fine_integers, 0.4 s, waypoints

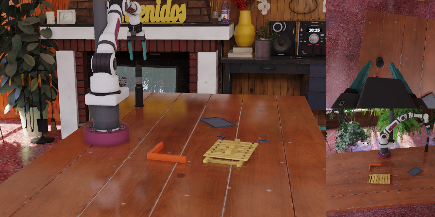R -21 577 245, -1 30 -95, 100 4 0, 55. Camera 556 -1611 514, -20 95 -23, 98 20 -1
-2105,57732,24492,-20096,-20978,-3133,5459

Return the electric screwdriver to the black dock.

done
